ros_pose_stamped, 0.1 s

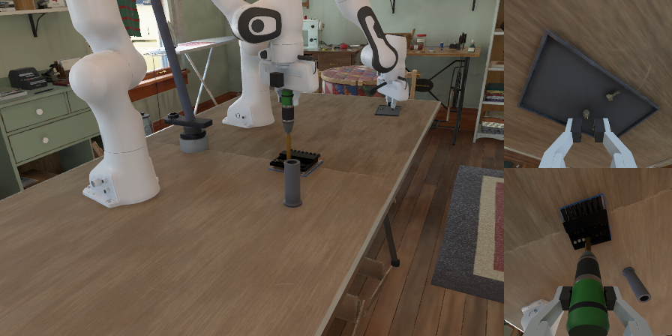R 393 -43 975, 0 1 -100, 94 -35 -1, 35. L 534 688 791, 1 0 -100, -65 76 0, 14. Camera 875 -1063 1251, -47 79 -39, 87 49 -6
right_pose: {position: {x: 0.3933, y: -0.0430, z: 0.9751}, orientation: {x: -0.821, y: -0.572, z: 0.000, w: 0.004}}
right_gripper: {position: 0.0347}
left_pose: {position: {x: 0.5340, y: 0.6884, z: 0.7913}, orientation: {x: -0.348, y: 0.938, z: 0.001, w: 0.003}}
left_gripper: {position: 0.0137}

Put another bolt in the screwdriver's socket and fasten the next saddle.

right_pose: {position: {x: 0.3926, y: -0.0436, z: 0.9717}, orientation: {x: -0.821, y: -0.571, z: -0.003, w: 0.004}}
right_gripper: {position: 0.0251}
left_pose: {position: {x: 0.5343, y: 0.6882, z: 0.7914}, orientation: {x: -0.348, y: 0.938, z: 0.001, w: 0.003}}
